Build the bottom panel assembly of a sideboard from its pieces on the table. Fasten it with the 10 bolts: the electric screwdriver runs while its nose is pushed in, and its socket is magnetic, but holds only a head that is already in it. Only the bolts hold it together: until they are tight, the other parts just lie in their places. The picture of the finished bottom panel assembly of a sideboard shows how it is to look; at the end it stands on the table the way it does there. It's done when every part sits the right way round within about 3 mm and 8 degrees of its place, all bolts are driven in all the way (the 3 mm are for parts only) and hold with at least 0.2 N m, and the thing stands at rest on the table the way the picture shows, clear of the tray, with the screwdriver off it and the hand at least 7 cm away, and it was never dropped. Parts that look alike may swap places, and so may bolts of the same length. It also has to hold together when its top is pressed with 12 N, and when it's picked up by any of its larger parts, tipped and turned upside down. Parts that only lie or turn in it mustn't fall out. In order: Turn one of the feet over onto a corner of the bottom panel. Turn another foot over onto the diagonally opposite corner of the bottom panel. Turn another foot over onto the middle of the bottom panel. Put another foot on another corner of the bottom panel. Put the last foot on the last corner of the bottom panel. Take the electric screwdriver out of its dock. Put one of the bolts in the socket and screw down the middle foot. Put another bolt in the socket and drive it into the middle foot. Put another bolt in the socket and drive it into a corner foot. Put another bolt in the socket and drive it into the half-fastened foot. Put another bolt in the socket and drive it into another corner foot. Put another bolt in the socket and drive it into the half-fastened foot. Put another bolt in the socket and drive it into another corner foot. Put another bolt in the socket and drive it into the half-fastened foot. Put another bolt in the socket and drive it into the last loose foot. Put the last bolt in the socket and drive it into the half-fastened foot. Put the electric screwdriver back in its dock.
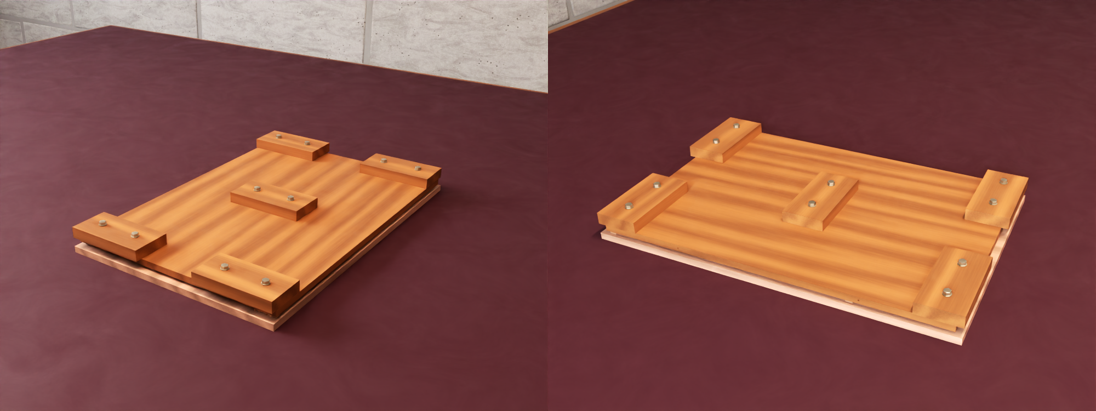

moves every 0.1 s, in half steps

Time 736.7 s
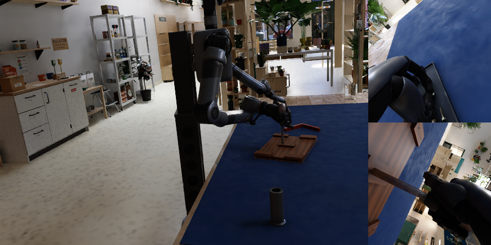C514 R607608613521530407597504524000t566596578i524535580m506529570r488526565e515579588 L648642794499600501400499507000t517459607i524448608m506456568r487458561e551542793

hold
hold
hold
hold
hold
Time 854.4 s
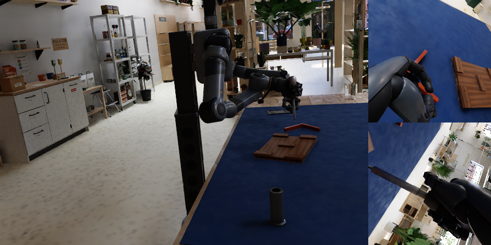C514 R628579620563527428574505567000t566596578i523534579m506528568r488525563e521576578 L636616712437544436423455545000t517463607i525444608m506456575r487459567e565559780

R471526402501524502500 L511510601523506476500
R470528404501524502500 L509508602524506474500
R470526404501524502500 L513510600524506474500
R471524406501524502500 L516512599525508476500e490468523
R471524406503524501500 L516512603523508476500
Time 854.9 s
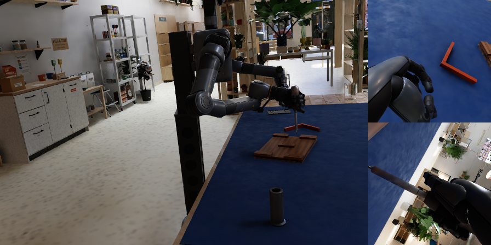C514 R620586594546529416587506550000t566596578i523534579m506528568r488525563e507566570 L639619740447571453416464541000t517463607i525444609m506456575r487459567e561550788

R470524404503524501500e464462484 L515512606523506476500
R472526410501522502500 L511512603525506476500
R476530421501520502500 L511512601524506474500
R481534439501518502500 L512512598524506474500
R485536456501514502500r500503493 L514514598525506476500
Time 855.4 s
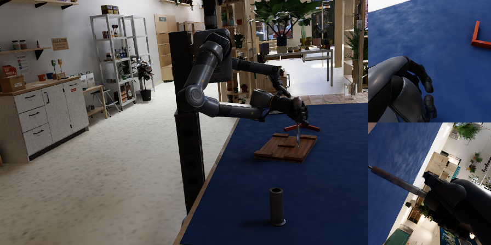C514 R613594572530530409594506533000t566596578i523534579m506528568r488525563e500559568 L643623768464589474411476539000t517463607i525444609m506456575r487459567e556545792

R491536476 L512514598523506476500
R496532489m500503492 L511514601522506474500
R499522496 L506514600524506474500e484488508
R500512500502502499500 L504514595525506476500
R499506503 L506516588524506478500
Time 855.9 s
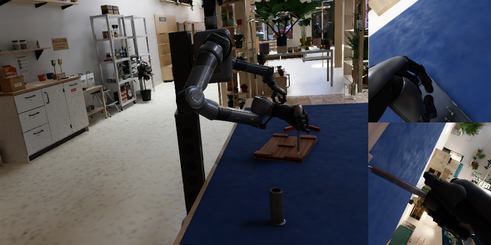C514 R612601570528530409595506531000t566596578i523533579m506528568r488525563e499560569 L645627795484599496409487540000t517463607i525444609m506456575r487459567e552542793

R499502503 L508520576518504480500
L506526560513502484500
R500500500 L504528544511502489500
L500520523508502493500
L499512509
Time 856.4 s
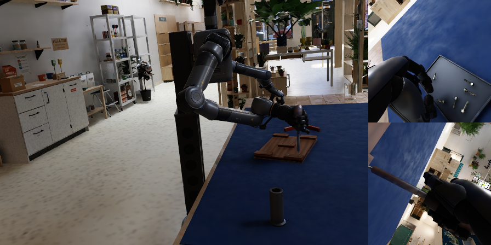C514 R612601570528530409595506531000t566596578i523533579m506528568r488525563e499560570 L647634807495600506409493541000t517463607i525444609m506456575r487459567e552546792

L499506503
hold
hold
hold
hold
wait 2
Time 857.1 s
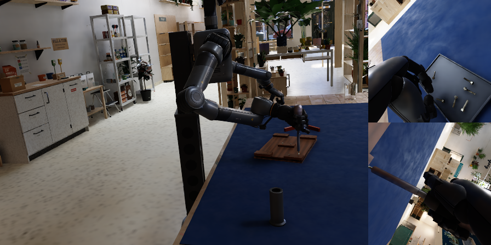C514 R612601570528530409595506531000t566596578i523533579m506528568r488525563e499560570 L647634807495600507409493541000t517463607i525444609m506456575r487459567e552547791

hold
hold
hold
hold
hold
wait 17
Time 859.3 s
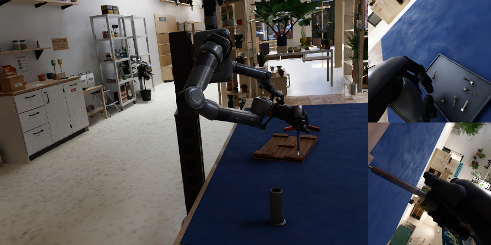C514 R612601570528530409595506531000t566596578i523533579m506528568r488525563e499560570 L647634807495600507409493541000t517463607i525444609m506456575r487459567e552547791

hold
hold
hold
hold
hold
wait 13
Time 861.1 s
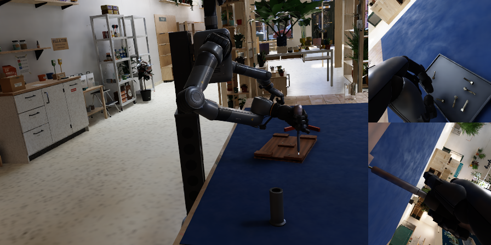C514 R612601570528530409595506531000t566596578i523533579m506528568r488525563e499560570 L647634807495600507409493541000t517463607i525444609m506456575r487459567e552547791

hold
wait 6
R499500503
R497502503
R497504503
R497504503
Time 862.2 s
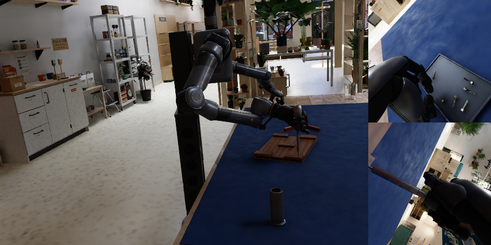C514 R612602570528530409595506531000t566596578i523533579m506528568r488525563e499560570 L647634807495600507409493541000t517463607i525444609m506456575r487459567e552547791

R499504503
hold
R500502500
R500502500
R501502502
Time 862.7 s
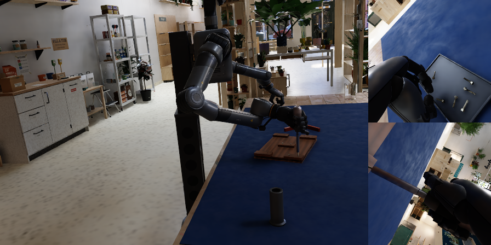C514 R612603571528530409595506531000t566596578i523533579m506528568r488525563e499561570 L647634807495600507409493541000t517463607i525444609m506456575r487459567e552547791

hold
hold
hold
R498500501
R498502501
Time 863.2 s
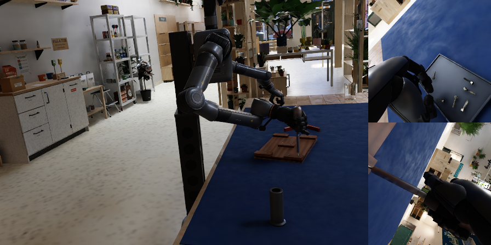C514 R612603571528530409595506531000t566596578i523533579m506528568r488525563e500561570 L647634807495600507409493541000t517463607i525444609m506456575r487459567e552547791

R500506500e504496494
R500508500
R498510501
R497510499
R499508498
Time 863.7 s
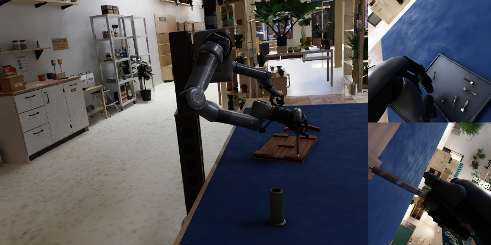C514 R612605571528530409595506531000t566596578i523533579m506528568r488525563e500561570 L647634807495600507409493541000t517463607i525444609m506456575r487459567e552547791

R500506500
R500498500m500503492
Rr500504493
hold
hold
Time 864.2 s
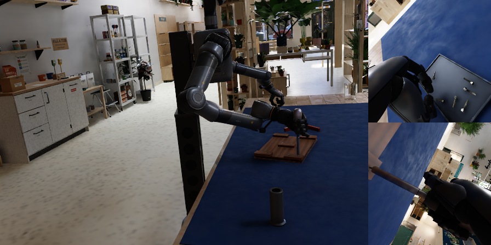C514 R612606570528530409595506531000t566596578i523533579m506528568r488525563e500561570 L647634807495600507409493541000t517463607i525444609m506456575r487459567e552547791

R498498501
hold
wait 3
R498500501
R498504501
R500508500
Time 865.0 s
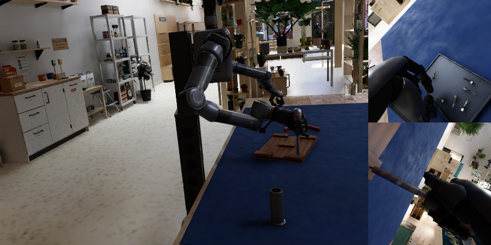C514 R612606571528530409595506531000t566596578i523533579m506528568r488525563e500561570 L647634807495600507409493541000t517463607i525444609m506456575r487459567e552547791

R500512500
hold
Ri500500492
hold
hold
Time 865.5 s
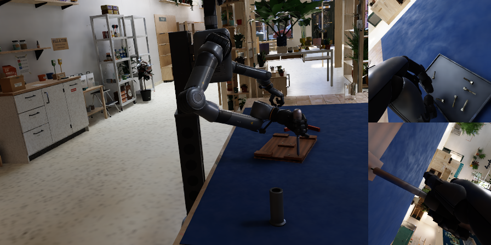C514 R612606571528530409595506531000t566596578i523533579m506528568r488525563e500561570 L647634807496600507409493541000t517463607i525444609m506456575r487459567e552547791

hold
hold
hold
Re484512525
hold
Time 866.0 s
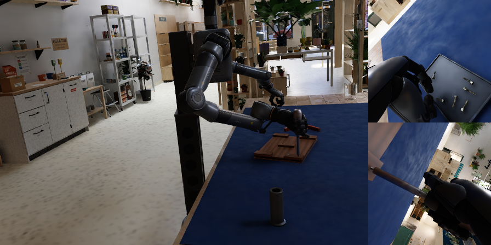C514 R612606570528530409595506531000t566596578i523533579m506528567r488525563e499562572 L647634807495600507409493541000t517463607i525444609m506456575r487459567e552547791

R498508501
L500502500
R500508500 L501504497
L501508497
R498508501 L499510498
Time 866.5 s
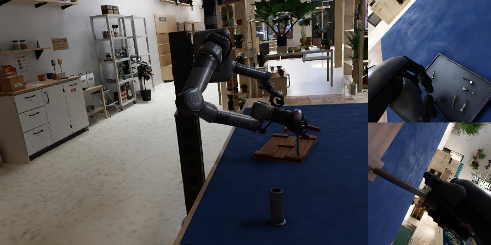C514 R612607571528530409595506531000t566596578i523533579m506528567r488525563e499563573 L647635807496600507409493541000t517463607i525444609m506456575r487459567e552547791

L500512500500502500500
L500512500
R500508500 L500512500
L500510500
R500508500 L500510500
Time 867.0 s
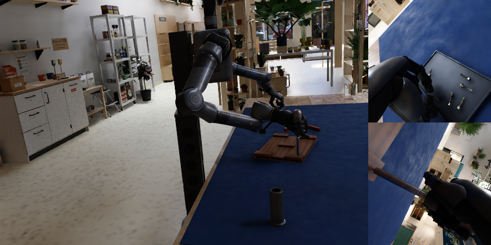C514 R612607571528530409595506531000t566596578i523533579m506528567r488525563e499563573 L646638807496600507410493542000t517463607i525444609m506456575r487459567e553549790

L500512500
L502512499500502500500
R500508500 L502510499
L499506498
R498508501 L499506498
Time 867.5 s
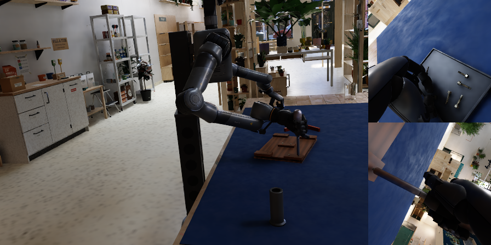C514 R612607570528530409595506531000t566596578i523533579m506528567r488525563e499563573 L646641807496600507410493543000t517463607i525444609m506456575r487459567e555551789

L500506500
L498508501
L500508500t500500501
R501508502 L500500500
Lt500501502
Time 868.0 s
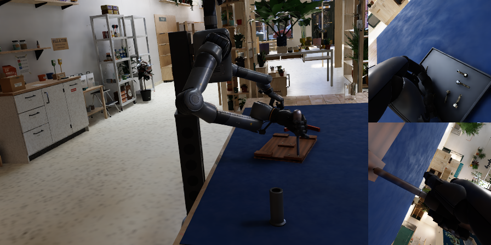C514 R611607570528530409595506531000t566596578i523533579m506528567r488525563e499563573 L646641807496600507410493543000t517463607i525444609m506456575r487459567e555551788

hold
hold
hold
hold
hold
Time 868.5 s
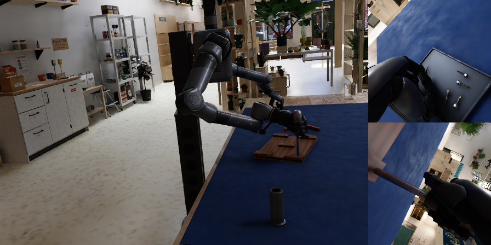C514 R612607571528530409595506531000t566596578i523533579m506528567r488525563e499563573 L646641807496600507410493543000t518463607i525444609m506456575r487459567e555551788

R500508500 Lt499502501
hold
Lt500496501i500504501
Li500504500
Lt500496500i500505500
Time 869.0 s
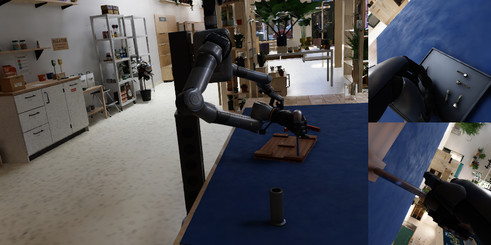C514 R612608570528531409595506531000t566596578i523533579m506528567r488525563e499563573 L646641807496600507410493543000t518461608i524447609m506456575r487459567e555551788

R501508502 Lt500500499i500501499
Lt500498499i500503498m500500499r500500499
R500508500 L500500500t501496497i500505496m500500497r500500497
L500500500t501495498i500506497
Lt501497499i500503498m500500497r500500497
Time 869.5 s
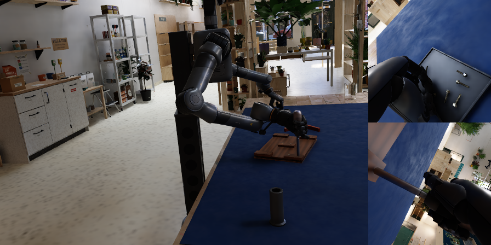C514 R612608571528530409595506531000t566596578i523533579m506528567r488525563e499563573 L646641807496600507410493543000t517460607i524448609m506456572r487459565e554551789

Lt501498499m500500497r500500497
R500508500 L502502499m500500497r500500497
Lm500500497
Lr500499498
R500508500
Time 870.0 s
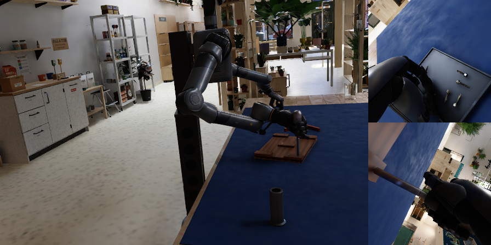C514 R612608570528531409595506531000t566596578i523533579m506528567r488525563e499563573 L646641807496600507410493543000t517460607i524448608m506456568r487459561e555551788

hold
hold
Le492526486
R500508500
hold
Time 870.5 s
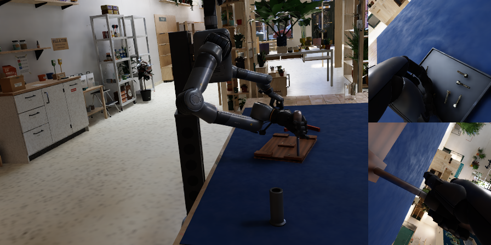C514 R612608570528531409595506531000t566596578i523533578m506528567r488525563e499563573 L646641807496600506410494543000t517460607i524448608m506456568r487458560e554555787

hold
hold
R498508501
hold
R500508500
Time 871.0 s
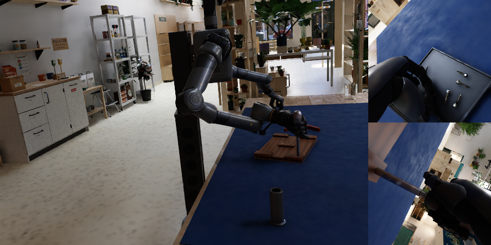C514 R611608570528530409595506531000t566596578i523533579m506528568r488526563e499563573 L646641807496600507410493543000t517460607i524448608m506456568r487458560e554555787

R500508500500500500500
hold
hold
hold
hold
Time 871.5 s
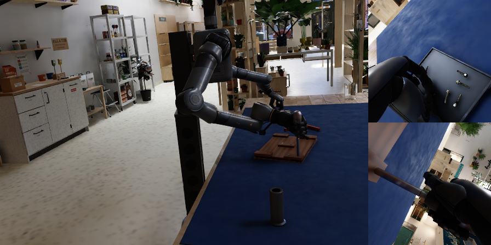C514 R612608570528531409595506532000t566596578i523533578m506528567r488525563e499563573 L646641807496600507410493543000t517460607i524448608m506456568r487458560e554555787

hold
hold
hold
hold
hold
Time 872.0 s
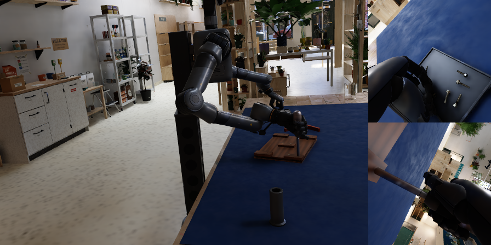C514 R612608570528531409595506531000t566596578i523533578m506528567r488525563e499563573 L646641807496600507410493543000t517460607i524448608m506456568r487458560e554555787

hold
hold
hold
hold
hold
hold
hold
hold
hold
Li500503498
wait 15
R501506502 L502498499
R501504502 L502494499
R499502503 L502486499
R499500503498500501500 L502480499
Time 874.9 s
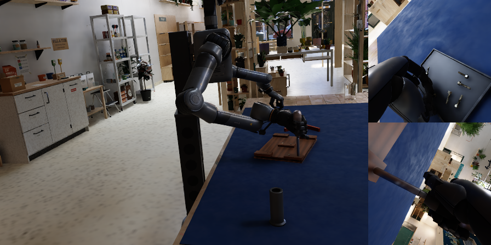C514 R612608571528530409595506531000t566596578i523533578m506528567r488525563e499563573 L646639807496600507410493543000t517460607i524448608m506456568r487458560e553554787

R501498508494500502500 L502472499
R504498516488500502500 L499474498
R505496524481500505500 L499480498
R508494531475500507500 L500488500
R510496532473500508500
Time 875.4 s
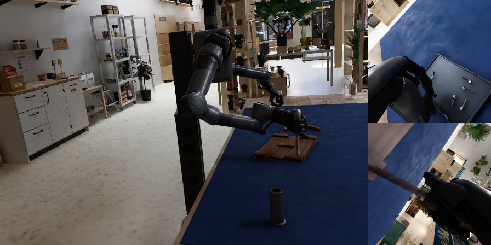C514 R613606576527516405594515530000t566596578i523533578m506528567r488525563e501567576 L646634807496600507410493543000t517460607i524448608m506456568r487458560e551551789

R510500532473500508500 L500500500
R508500533473500508500
R508500531476500509500
R509500524479502508500 Lt502497499
R506500517485502506500
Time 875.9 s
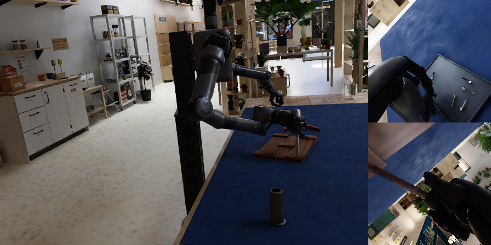C514 R615605583527496404593529524000t566596578i523533578m506528567r488525563e507573581 L646634807496600507410493543000t517460607i524448608m506456568r487458560e551551789

R502496510493500503500
R500492504
R500490500
R499492498
R500492500
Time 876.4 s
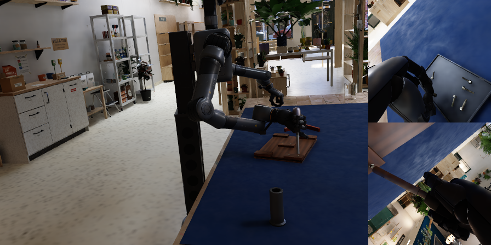C514 R615603583527494404592530524000t566596578i523533578m506528567r488525563e508574581 L646634807496600507410493543000t517460607i524448608m506456568r487458560e551551789

R500494500
Lt502498500
hold
hold
Li500504498
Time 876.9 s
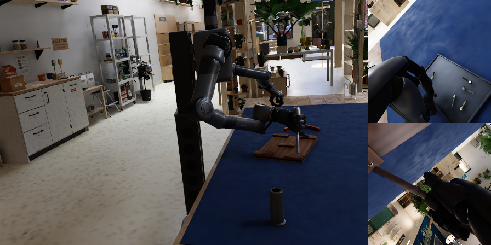C514 R615603583527494404592530524000t566596578i523533578m506528567r488525563e508574581 L646634807496600507410493543000t518460607i524448609m506456568r487458560e551551789

hold
hold
hold
Lt501497499
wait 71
R500494500 L500498496498498501500
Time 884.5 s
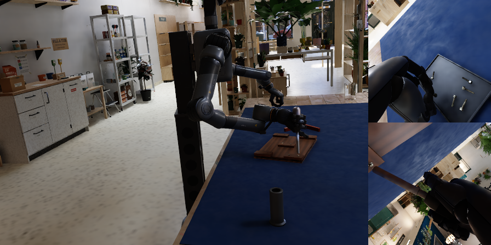C514 R615602583527494404592530524000t566596578i523533578m506528567r488525563e508574581 L646634807496600506410493543000t518460607i524449609m506456568r487458560e551551789

R500488500 L500494489496496501500
R503480507502498499500 L497484475491494504500
R507470519503496501500 L495474459483492506500
R512462536504492500500 L493464443478488510500
R516460552509488501500 L492458428475484512500
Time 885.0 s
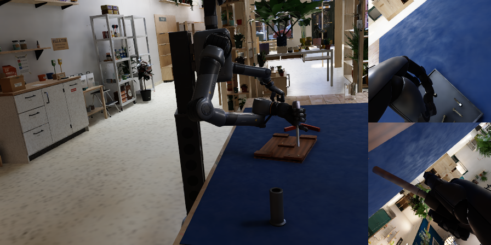C514 R617596589531496405591529529000t566596578i523533578m506528567r488525563e508574582 L645628796490599493407493536000t518460607i524449609m506456568r487458560e548549790

R519462568511484500500 L493454419470482511500
R526466578513480501500e522514513 L493454419468482512500
R528468586513478501500 L493454419469482514500
R527470593513478501500 L490456418471482513500
R526472595513478501500 L488460417471482513500e482490505
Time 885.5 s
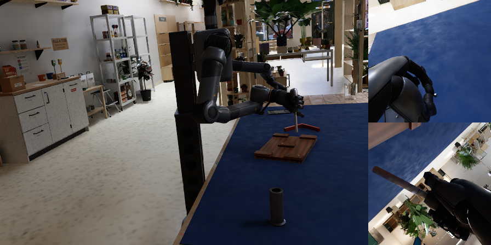C514 R624588612548507413584526548000t566596578i523533578m506528567r488525563e513579587 L643615773483592464403490522000t518460607i524449609m506456568r487458560e542546792

R522470597513478501500i500500492 L486462420468482512500
R521470595515476501500 L488466419468482512500
R523472590515476501500 L490476418470482511500
R527472586513478501500 L489484416471482513500
R531470587513478501500 L487488415469484514500e487512494
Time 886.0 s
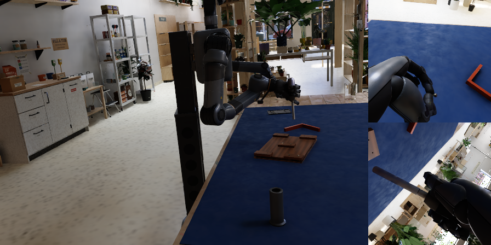C514 R631580637565517426572520567000t566596578i523533578m506528567r488525563e522584597 L640608750482575437402483509000t518460607i524449609m506456568r487458560e538547792

R532468589516476502500 L488490417468482512500
R528470590516476502500 L489492421470482511500
R527472593513476501500e553508533 L488492419470482511500
R527472593513478501500e580502512 L486490420470482511500
R526476584513478501500e594496494 L485494416471482513500
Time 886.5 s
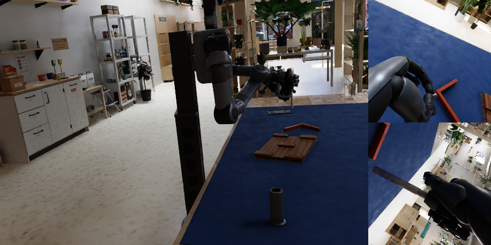C514 R639573663578526443556511582000t566596578i523533578m506528567r488525563e537587606 L638604728487553416404473498000t518460607i524449609m506456568r487458560e534552789

R523482571511480502500e579492493 L488500413471482513500
R518492553510486503500e564490493 L488506413470482511500
R514502537507490502500e547490493 L487510415470482511500
R510510522504492500500 L488514417470482511500i500503498
R506516510 L491514416470482511500
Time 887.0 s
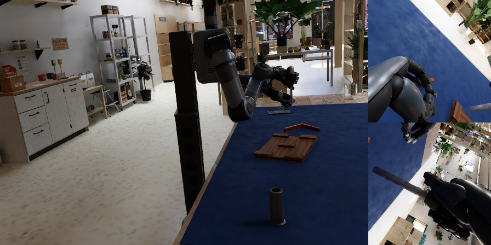C514 R644573674583529453547507588000t566596578i523533578m506528567r488525563e552585605 L635606704497526404408461492000t518460607i524449609m506456568r487458560e531562781

R503516501 L491516414470482511500
R500512500 L486516413471480513500
R499508498501500502500 L483516421473482513500
L485514433476484509500
L489512449481488507500
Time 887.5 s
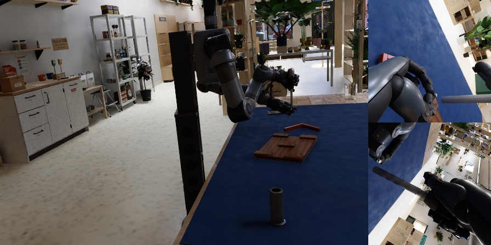C514 R644576674583530454547507588000t566596578i523533578m506528567r488525563e552585604 L633609684511502401414449489000t518460607i524449609m506456568r487458560e525575764

L493508464490492506500
L497504480495496504500
hold
hold
hold
hold
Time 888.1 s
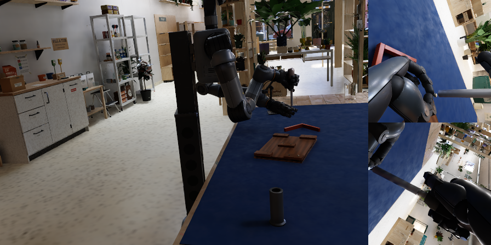C514 R644576674583530454547507588000t566596578i523533578m506528567r488525563e552585604 L632610680514499401416447489000t518460607i524449609m506456568r487458560e523578758

hold
hold
Lt501497498
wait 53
R497500499 Li500502498
R497502497501502502500
R498502494503504503500
R499504492503504503500
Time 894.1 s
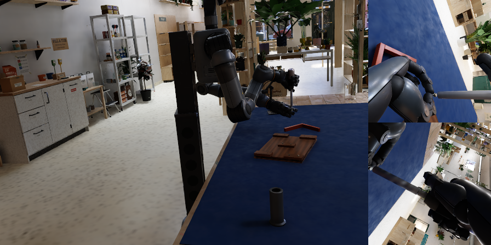C514 R644576673582531453548506587000t566596578i523533578m506528567r488525563e551585604 L632610680514499401416447489000t518460607i524448608m506456568r487458560e523578758

R499504492503504503500
R500506494
R500504496
R499504498500502500500
R500502500
